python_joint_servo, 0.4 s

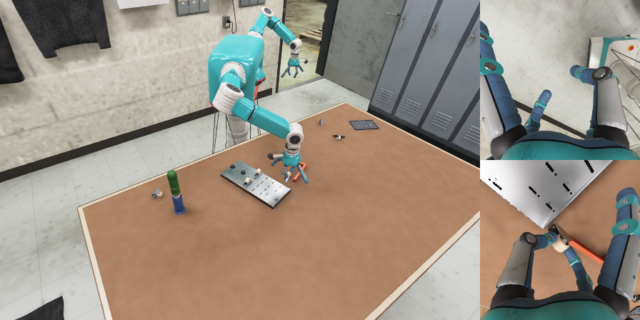R joints 44 102 -67 99 -78 61 126, 353 -574 82, 1 3 -100, 49 87 3, 18, tips 0 -14 123, 86 0 116, 0 17 123, -89 0 115. L joints 71 107 -95 121 -88 58 -21, 315 490 92, 2 0 -100, 65 -76 1, 42, tips 0 28 124, 96 0 108, 0 -28 123, -92 0 112. Torso joints 403. Base. Camera 311 -1468 895, -15 75 -65, 98 19 0
right.servo_j([0.765, 1.778, -1.167, 1.722, -1.357, 1.071, 2.203])
right.gripper.move(0.018)
right.move_thumb(0.000, -0.014, 0.123)
right.move_index(0.086, 0.000, 0.116)
right.move_middle(0.000, 0.017, 0.123)
right.move_ring(-0.089, 0.000, 0.115)
left.servo_j([1.243, 1.869, -1.658, 2.120, -1.543, 1.018, -0.372])
left.gripper.move(0.042)
left.move_thumb(0.000, 0.028, 0.124)
left.move_index(0.096, 0.000, 0.108)
left.move_middle(0.000, -0.028, 0.123)
left.move_ring(-0.092, 0.000, 0.112)
torso.move(0.403)
base.move(0.000, 0.000, 0.000)

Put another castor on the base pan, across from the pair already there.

right.servo_j([0.676, 1.855, -1.208, 1.702, -1.266, 0.963, 2.099])
right.gripper.move(0.003)
right.move_thumb(0.000, -0.010, 0.121)
right.move_index(0.087, 0.000, 0.116)
right.move_middle(0.000, 0.011, 0.120)
right.move_ring(-0.091, 0.000, 0.113)
left.move_ring(-0.096, 0.000, 0.108)
